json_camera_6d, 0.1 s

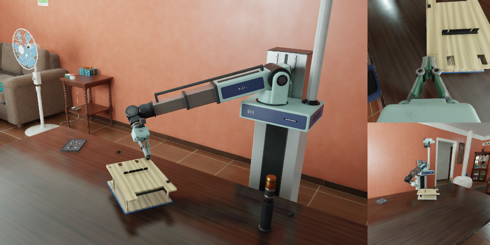R -166 142 1595, 36 80 -48, -89 14 -43, 0. Base. Camera 792, 3 -94 -35
{"arm": {"position": [-0.166, 0.142, 1.595], "rotation": [0.278, -0.583, -0.764, -0.892, 0.138, -0.430], "gripper": 0.000}, "base": [0.000, 0.000, 0.000]}

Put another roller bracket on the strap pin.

{"arm": {"position": [-0.166, 0.145, 1.596], "rotation": [0.278, -0.583, -0.764, -0.892, 0.138, -0.430], "gripper": 0.000}, "base": [0.000, 0.000, 0.000]}
